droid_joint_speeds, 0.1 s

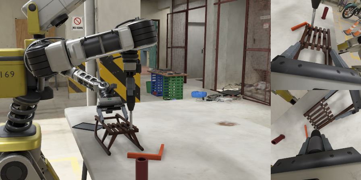R joints 106 20 -95 104 -76 87 -77, 382 -23 249, 1 -1 -100, 34 94 0, 37. L joints 53 66 -84 115 -55 34 -76, 347 104 107, 3 -85 -52, -100 -3 0, 103. Torso joints 402. Base. Camera 22 -1134 447, 32 93 -16, 95 -32 0

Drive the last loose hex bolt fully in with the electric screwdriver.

[0.13, -0.01, -0.05, -0.03, 0.12, -0.03, -0.04, 0.75, -0.05, -0.03, 0.00, -0.06, 0.02, -0.01, -0.07, 0.06, 0.022, 0.000, 0.000, 0.00]
